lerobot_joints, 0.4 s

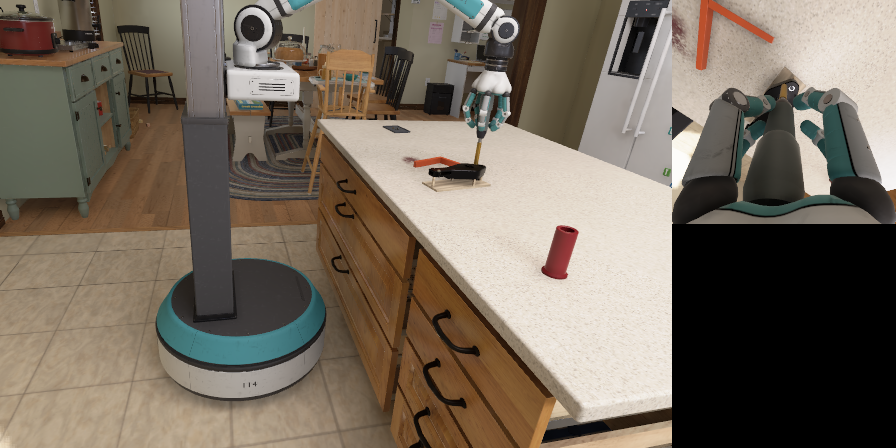R joints 22 50 67 0 63 72, 686 -248 935, -1 0 -100, -6 -100 0, 45, tips 0 -30 147, 30 -10 146, 18 24 147, -18 25 146, -29 -10 146. Torso joints 680. Base. Camera -62 -1406 1184, 25 88 -41, 97 -24 6
{"j1.pos": 21.6, "j2.pos": 50.4, "j3.pos": 67.4, "j4.pos": -0.3, "j5.pos": 62.7, "j6.pos": 72.0, "grip.pos": 28, "thumb_x.pos": 0.0, "thumb_y.pos": -30.1, "thumb_z.pos": 146.8, "index_x.pos": 29.9, "index_y.pos": -9.9, "index_z.pos": 146.3, "middle_x.pos": 18.0, "middle_y.pos": 24.1, "middle_z.pos": 146.7, "ring_x.pos": -18.5, "ring_y.pos": 24.9, "ring_z.pos": 146.4, "little_x.pos": -29.2, "little_y.pos": -9.6, "little_z.pos": 146.3, "t1.pos": 679.8, "forward.pos": 0.0, "left.pos": 0.0, "turn_left.pos": 0.0}

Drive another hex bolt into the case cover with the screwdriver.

{"j1.pos": 21.6, "j2.pos": 50.4, "j3.pos": 67.4, "j4.pos": -0.3, "j5.pos": 62.7, "j6.pos": 72.0, "grip.pos": 19, "thumb_x.pos": 0.0, "thumb_y.pos": -22.3, "thumb_z.pos": 146.9, "index_x.pos": 23.8, "index_y.pos": -7.9, "index_z.pos": 146.4, "middle_x.pos": 12.4, "middle_y.pos": 18.0, "middle_z.pos": 146.8, "ring_x.pos": -13.8, "ring_y.pos": 19.5, "ring_z.pos": 146.4, "little_x.pos": -23.1, "little_y.pos": -7.1, "little_z.pos": 146.4, "t1.pos": 679.7, "forward.pos": 0.0, "left.pos": 0.0, "turn_left.pos": 0.0}
